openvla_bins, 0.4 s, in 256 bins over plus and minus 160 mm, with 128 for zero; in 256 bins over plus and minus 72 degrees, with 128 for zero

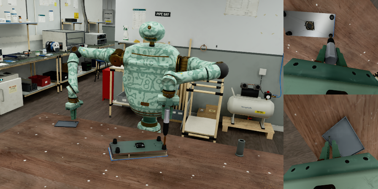R -483 165 1850, -5 96 29, -43 24 -87, 10. L 137 122 1429, -5 96 29, 100 3 8, 29. Base. Camera 1515, 5 -96 -29

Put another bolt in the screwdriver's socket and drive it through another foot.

128 128 128 128 128 128 24 128 128 128 128 128 128 45 128 128 128
